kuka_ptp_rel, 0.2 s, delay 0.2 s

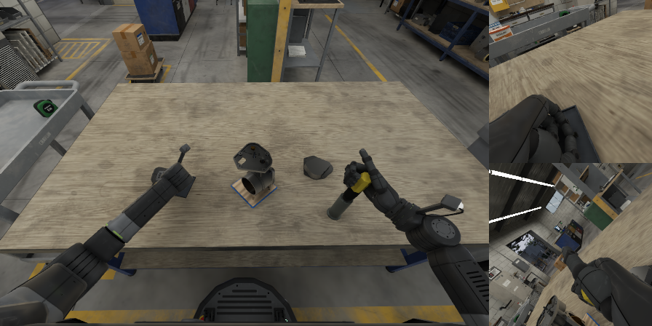R joints -24 41 13 115 130 -31 2, 380 -255 985, 25 97 0, 97 -25 1, 0, tips 65 95 80, 22 49 76, 5 48 77, -12 48 77, -30 53 78. L joints 26 27 -41 87 -9 -87 119, 524 290 758, 38 -4 -93, -24 -97 -5, 0, tips 19 -40 105, 19 -54 106, 6 -45 63, -11 -43 56, -22 -42 51. Torso joints 325. Base. Head 0 50. Camera 77 -1 1411, 63 0 -78, 0 -100 0

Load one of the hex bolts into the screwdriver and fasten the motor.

R: PTP_REL {A1 -0.77, A2 3.13, A3 1.37, A4 2.72, A5 -0.17, A6 2.47, A7 3.82}
R: SET_index({index_x -0.1, index_y -1.1, index_z -0.5})
L: PTP_REL {A1 0.32, A2 0.43, A3 0.53, A4 1.81, A5 0.53, A6 -1.64, A7 -0.95}
